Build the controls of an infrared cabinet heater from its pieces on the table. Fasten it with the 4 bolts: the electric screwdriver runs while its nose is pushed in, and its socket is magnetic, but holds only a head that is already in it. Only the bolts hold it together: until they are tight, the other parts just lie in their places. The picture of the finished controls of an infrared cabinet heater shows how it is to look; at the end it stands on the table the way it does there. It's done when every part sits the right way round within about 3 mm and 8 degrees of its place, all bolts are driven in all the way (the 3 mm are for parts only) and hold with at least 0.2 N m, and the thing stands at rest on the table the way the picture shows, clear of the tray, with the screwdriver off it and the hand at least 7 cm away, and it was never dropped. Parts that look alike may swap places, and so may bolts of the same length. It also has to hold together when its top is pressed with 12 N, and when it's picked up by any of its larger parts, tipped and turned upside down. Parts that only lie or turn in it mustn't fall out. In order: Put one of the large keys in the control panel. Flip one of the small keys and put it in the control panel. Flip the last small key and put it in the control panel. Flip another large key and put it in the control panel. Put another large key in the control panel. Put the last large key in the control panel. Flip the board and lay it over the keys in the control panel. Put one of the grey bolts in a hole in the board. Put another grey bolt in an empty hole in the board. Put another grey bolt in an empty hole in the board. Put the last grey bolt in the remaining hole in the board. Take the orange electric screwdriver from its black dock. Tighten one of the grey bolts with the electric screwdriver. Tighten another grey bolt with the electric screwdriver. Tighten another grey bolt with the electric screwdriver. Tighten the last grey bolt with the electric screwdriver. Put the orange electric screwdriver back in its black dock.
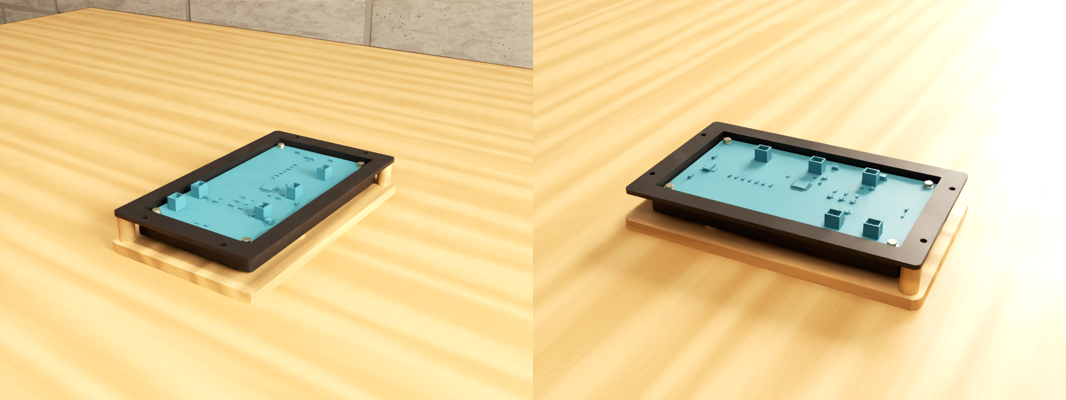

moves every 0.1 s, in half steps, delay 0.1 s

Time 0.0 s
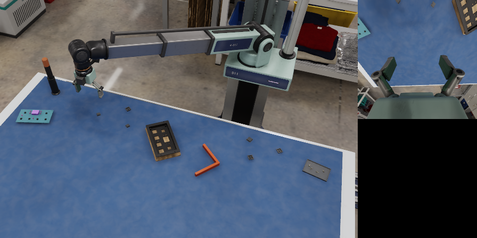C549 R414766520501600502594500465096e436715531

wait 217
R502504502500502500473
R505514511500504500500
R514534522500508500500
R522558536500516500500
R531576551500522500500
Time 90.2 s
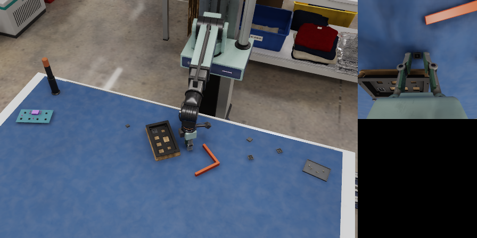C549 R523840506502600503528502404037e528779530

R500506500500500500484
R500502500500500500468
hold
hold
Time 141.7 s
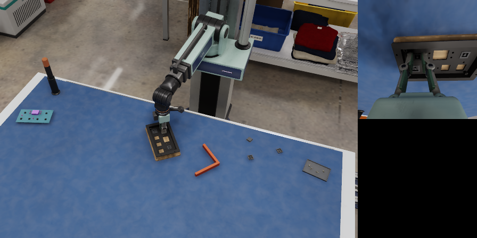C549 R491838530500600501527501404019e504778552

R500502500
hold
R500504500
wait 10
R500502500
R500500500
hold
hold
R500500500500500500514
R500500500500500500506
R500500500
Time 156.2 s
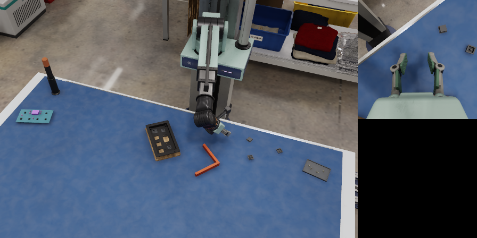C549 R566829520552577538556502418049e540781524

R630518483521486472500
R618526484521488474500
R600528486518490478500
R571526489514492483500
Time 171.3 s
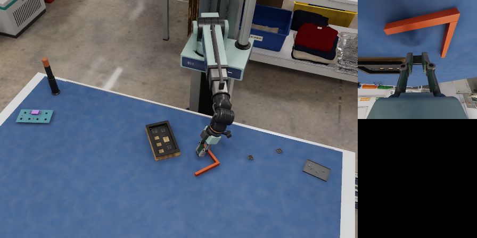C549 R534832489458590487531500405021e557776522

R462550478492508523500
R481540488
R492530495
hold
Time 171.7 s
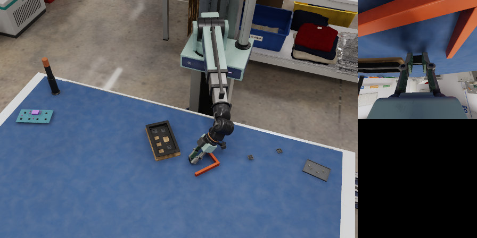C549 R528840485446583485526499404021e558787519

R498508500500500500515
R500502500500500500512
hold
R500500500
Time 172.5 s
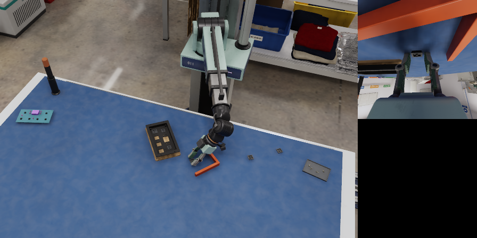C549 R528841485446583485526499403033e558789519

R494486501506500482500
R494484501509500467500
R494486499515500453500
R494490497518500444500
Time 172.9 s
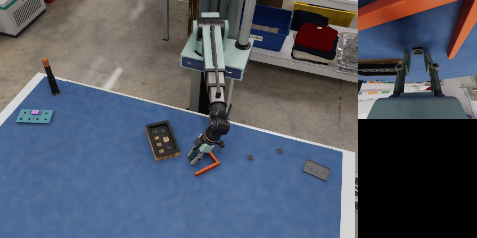C549 R527839485453587487526500403033e554785518

R496494496518500440506
R496496496516500443500
R496496496513500453500
R498498498510500465500
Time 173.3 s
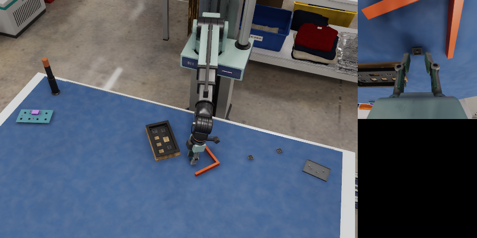C549 R526838485488599497526500403040e539779512

R500500500506500479500
R500500500503500488500
hold
hold
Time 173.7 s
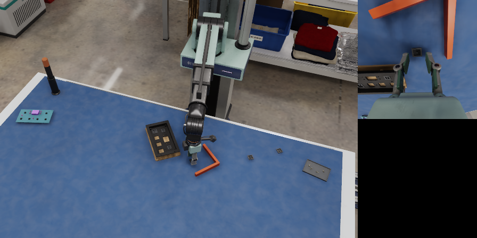C549 R526838484501600501526500403039e531778510

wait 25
R502504502500498500494
R508510505502496498500
R512516505502494498500
R510520503
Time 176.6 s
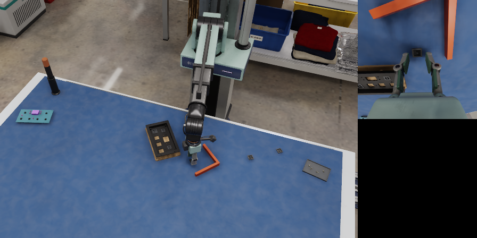C549 R526838485501600501527501404036e531778510

R504518500
R500514500
R500508500
hold
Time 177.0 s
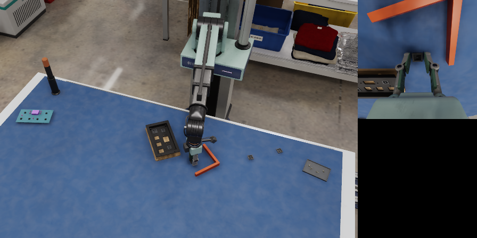C549 R527841485502600502529501404033e531781509

R500502500500500500483
R500500500
hold
hold
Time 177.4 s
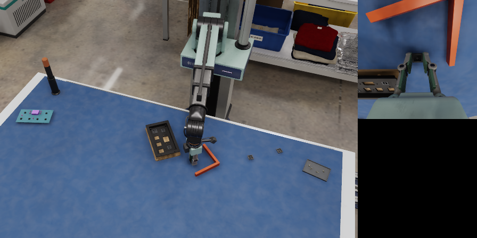C549 R527842485502600502529501404024e531781509

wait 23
R500498500
R500488500
R496472500
R483452504
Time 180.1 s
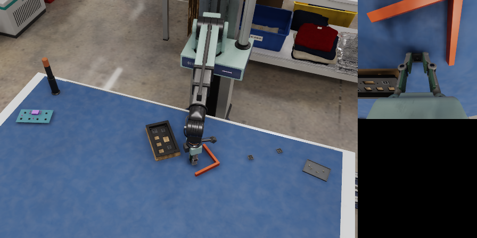C549 R527841485502600502529501404024e531781509

R465440512498500500500
R439438524494502499500
R416446534492502499500
R397462542490502499500
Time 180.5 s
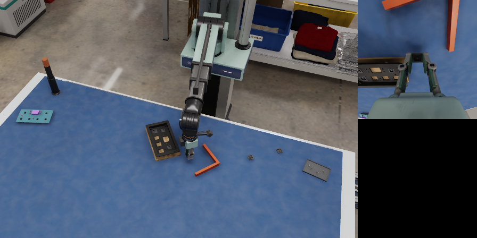C549 R521831487502600500528499404024e527773512

R387480545490502499500
R385498547490502499500
R393510543492502499500
R410518537492502499500
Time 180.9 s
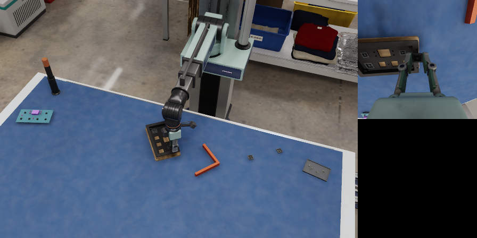C549 R502828495504600494527493404024e512769522

R431520529494502499500
R452516519
R469512511
R483506506498500500500
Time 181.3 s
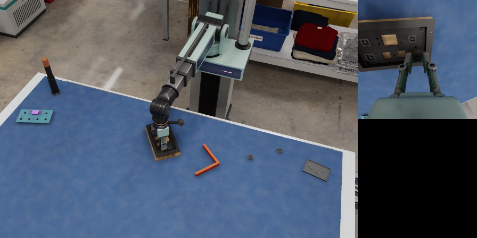C549 R491831500504599490526490404024e501772528

hold
hold
R500500500
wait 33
R502504498
R502510498
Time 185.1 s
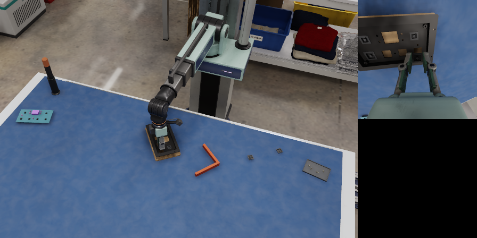C549 R490831500504599490526489404024e499773529

R502514496498500500500
R502518498
R502518498
R502518498
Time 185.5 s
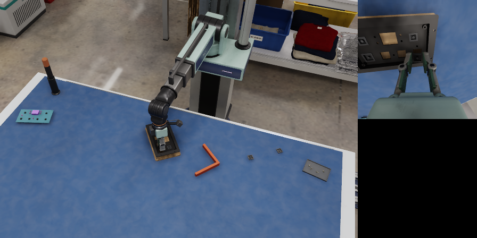C549 R490833500504599489526488404024e499774529

R500516496
R500516496
R500514498
R500510500
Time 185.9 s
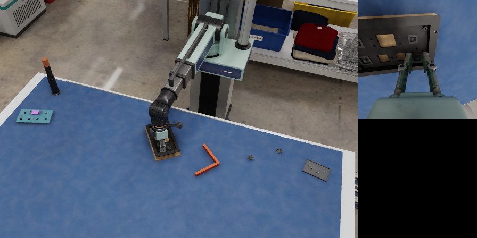C549 R490836499505599489526488404024e499777529

R500508500
hold
R500504500
hold
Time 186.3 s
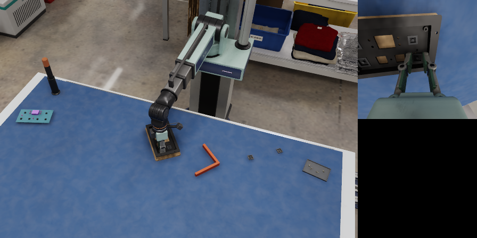C549 R490838499505599489526488404024e499778529

R500504500
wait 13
R500502502
R500500504
hold
R500500504500500500515
R500500502500500500507
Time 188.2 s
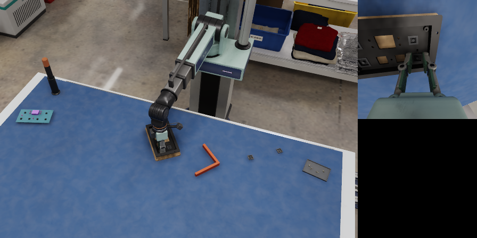C549 R490838499505599489526488404024e499778529

hold
hold
hold
hold
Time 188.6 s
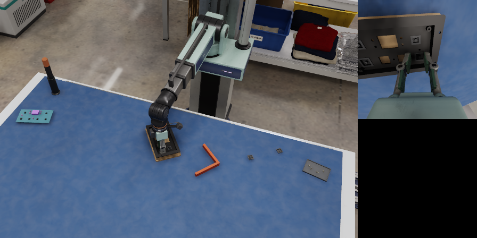C549 R490838500505599489526488404032e499778529

hold
hold
hold
hold
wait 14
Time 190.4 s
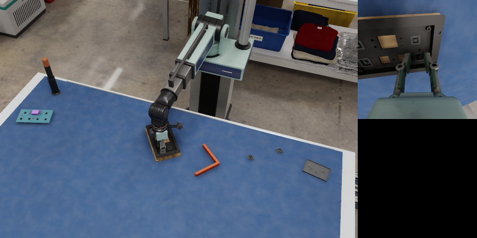C549 R490838500505599489526488404031e499778529

hold
hold
hold
hold
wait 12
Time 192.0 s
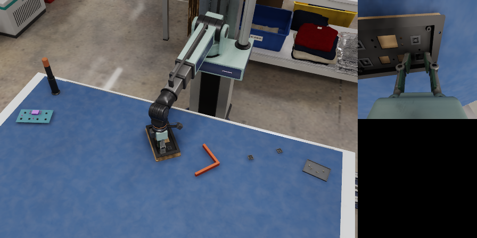C549 R490838500505599489526488404031e499778529

hold
hold
hold
hold
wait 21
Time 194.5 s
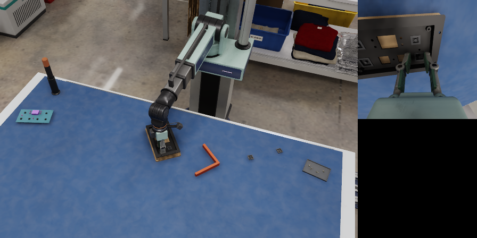C549 R490838500505599489526488404031e499778529

hold
hold
hold
hold
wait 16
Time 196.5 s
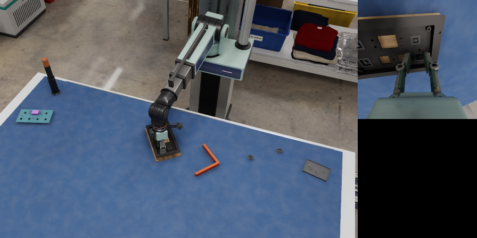C549 R490838500505599489526488404031e499778529

hold
hold
hold
hold
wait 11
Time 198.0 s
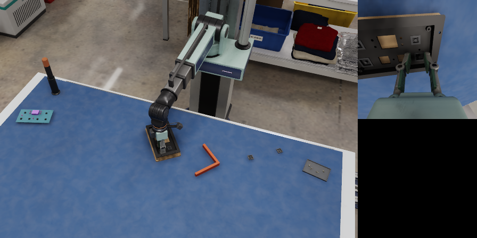C549 R490838500505599489526488404031e499778529

hold
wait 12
R500492500
R500480502
R514464501
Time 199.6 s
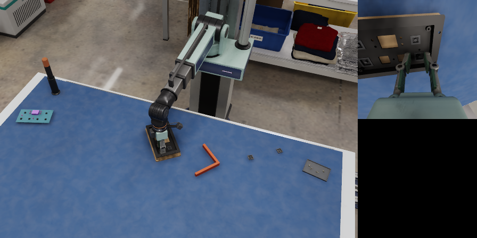C549 R490837500505599489526488404031e499778529

R538448498502500502500
R573448493504502502500
R601460492504502502518
R619476492504504500500
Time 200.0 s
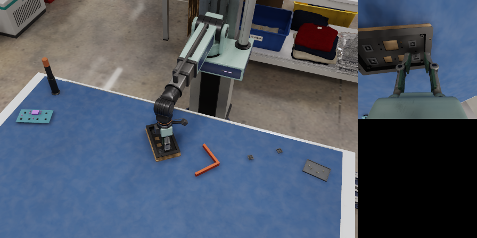C549 R498829499503599490526489404031e504772529

R629484495
R635490496504504500500
R637494494504502500500
R638498490504502500500
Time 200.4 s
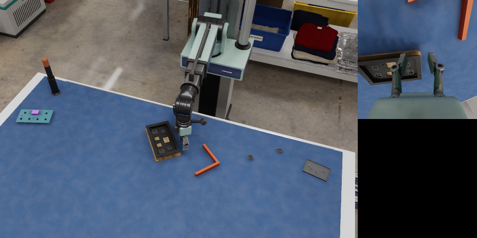C549 R519827498502600492524492403049e522769528

R638500488504502498500
R638502488504504498500
R636502486504504498500
R636504484504504500500
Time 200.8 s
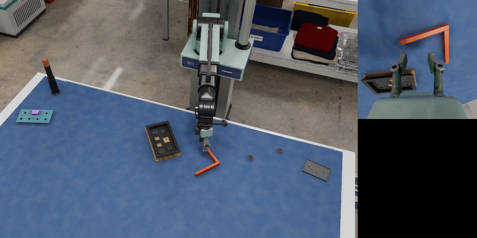C549 R539826496502600494523494403049e542768525

R639506482504502500500
R639508482504502498500
R638510484504502498500
R634514485504504498500
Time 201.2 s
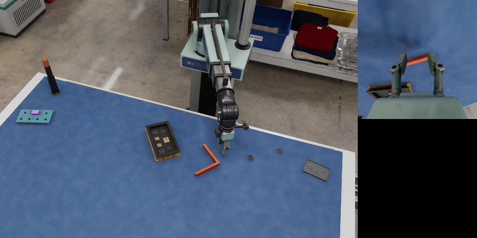C549 R565827493501600497521497402049e561769521

R634522485504504498500
R624530486504504498500
R610538489504502500500
R583536490
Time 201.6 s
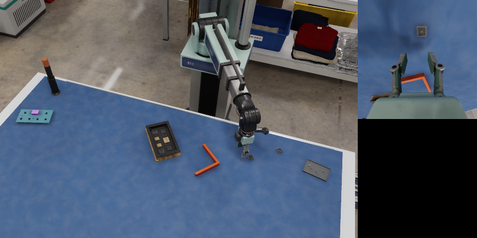C549 R587831490501600500519499402049e580772516

R557530494
R530520497502500498500
R514510499
hold
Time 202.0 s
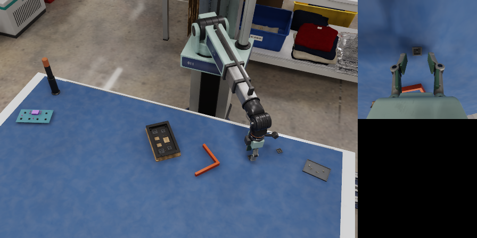C549 R596836489500600501518501402049e590776514

hold
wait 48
R500502500498500500484
R500512500496502500500
R502522502494502499500
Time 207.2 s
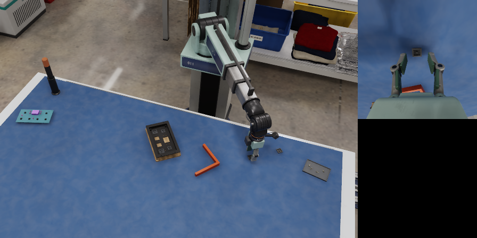C549 R597836489501600501518501402049e590777513

R502526502
R502524502
R500518502
R500512500
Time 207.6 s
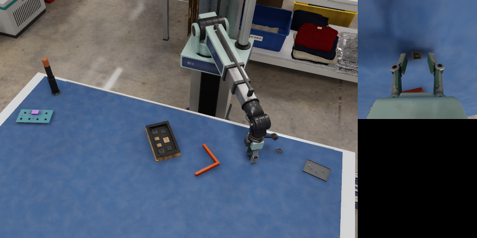C549 R597840490501600498517498402039e590780515

hold
R500502500500500500483
hold
hold
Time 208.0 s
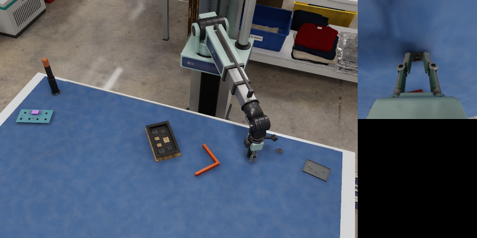C549 R597842490501600498517498402028e590781515

hold
hold
R500500500500500500490
hold
hold
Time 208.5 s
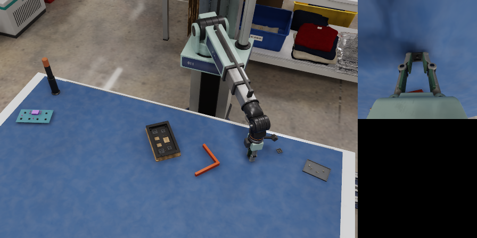C549 R597842490501600498517498402024e590781515

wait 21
R500496500
R500484502
R492466503
R473446505
R447438509
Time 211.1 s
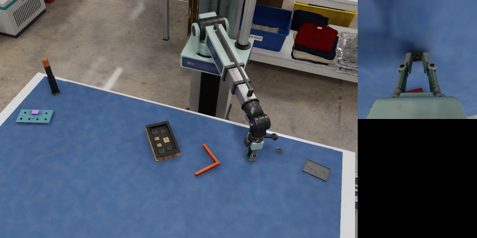C549 R597839490501600498517498402024e590779516

R417444510500498500500
R394458513
R380474516502496500500
R373486519
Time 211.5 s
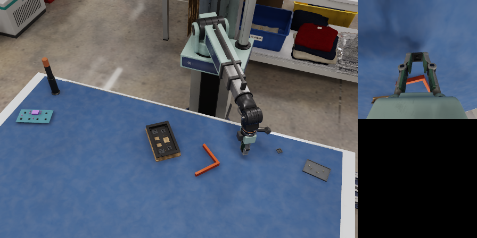C549 R587831491501600498518498402024e579771518

R373492519502496502500
R371494519
R369494521500496502500
R367494521
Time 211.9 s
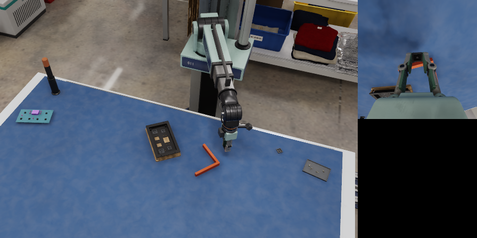C549 R567828494502600499520499402024e562769521

R369494525500496502500
R373496525
R375500523502496502500
R375502522
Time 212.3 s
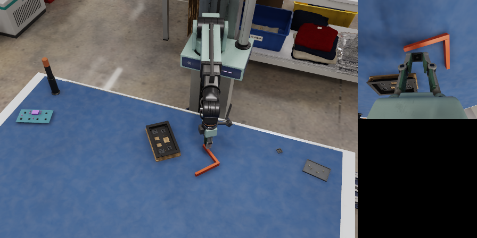C549 R542827499502600499522499402024e544769525

R377502520502496502500
R377502520
R377506522502496502500
R377510522
